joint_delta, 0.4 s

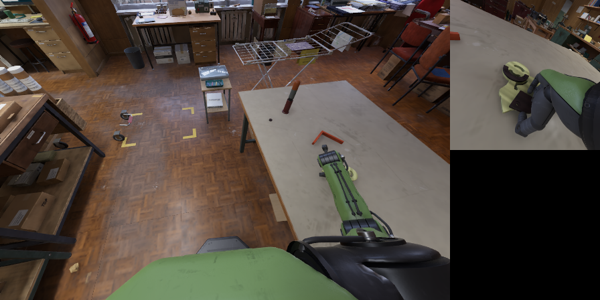R joints 8 39 73 -85 106, 410 -568 767, 13 -6 -99, -35 -94 1, 31, tips 16 15 107, 16 78 108, 6 43 71, -10 42 62. Torso joints 721. Base. Head -5 54. Camera 123 -7 1467, 59 -5 -81, -9 -100 0

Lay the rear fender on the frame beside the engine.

R496514542457497499t499500500i500500500m500500503r500499504 B500500500
